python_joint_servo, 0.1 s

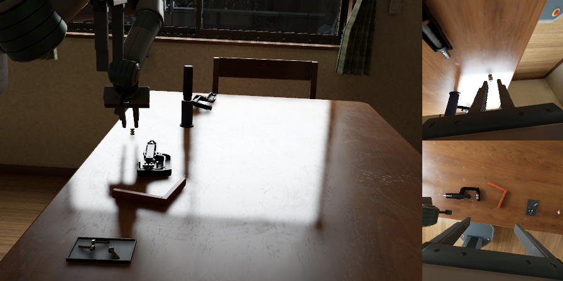R joints 97 38 -62 116 -70 116 -96, 489 -185 308, 0 0 -100, 0 -100 0, 128. L joints 101 18 -124 120 -84 98 15, 445 231 43, -7 66 -75, -99 -12 -1, 26. Torso joints 600. Base. Camera 748 -1251 490, -3 95 -31, 100 5 4
right.servo_j([1.691, 0.655, -1.088, 2.018, -1.218, 2.019, -1.675])
right.gripper.move(0.128)
left.servo_j([1.770, 0.314, -2.172, 2.094, -1.473, 1.715, 0.265])
left.gripper.move(0.026)
torso.move(0.600)
base.move(0.000, 0.000, 0.000)

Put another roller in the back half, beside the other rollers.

left.servo_j([1.761, 0.318, -2.180, 2.083, -1.487, 1.711, 0.254])
